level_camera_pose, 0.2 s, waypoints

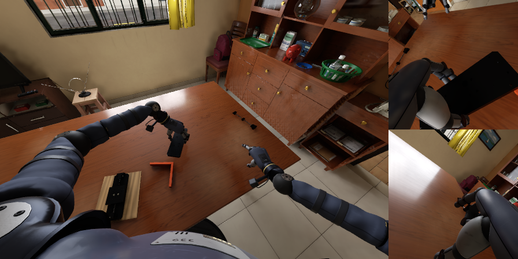R 271 602 328, -10 87 48, -19 -49 85, 62, tips 15 -5 124, 15 99 125, 7 44 74, -10 40 66, -22 39 59. L -89 593 419, 2 100 -6, -99 3 15, 64, tips 15 -7 125, 24 -87 126, 6 -87 125, -10 -43 56, -22 -42 51. Base. Head 9 50. Camera 699, 0 77 64, 100 0 0
R568650332490587548481451585062t500500500i500500500m500500500r500500500l500500500 L478648355502600494401503515064t500500500i500500500m500500500r500500500l500500500 B500500500 E500500

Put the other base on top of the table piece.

R565650334488587548479450584063t500499500m500500498r500501499 L474648354502600494401503513050t503460491i500519499m499522495 B415490633
